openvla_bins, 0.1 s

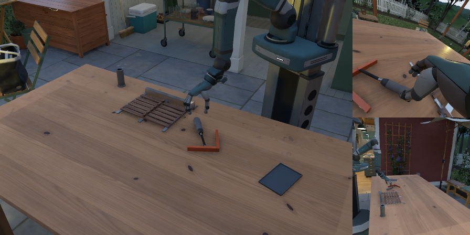R 96 -29 1474, 3 97 24, -100 4 -5, 56, tips 15 11 124, 21 82 126, 4 82 125. Base. Camera 880, -1 -83 -55

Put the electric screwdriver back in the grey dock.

128 129 128 128 128 128 149 128 129 128 128 128 128 128 128 128 128 128 128
